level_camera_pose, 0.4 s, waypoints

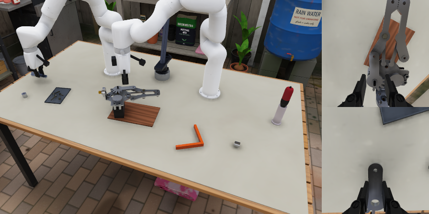R -753 811 1318, 1 100 0, -40 0 -92, 27. L -181 688 1067, 0 100 -1, 15 -1 -99, 39. Camera 881, 0 64 77, 100 0 0
R312703579501600500460500408027 L455672517500600499515499401039

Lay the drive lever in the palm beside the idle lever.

R323669573500600500466500406000 L485672501506600496502496400042
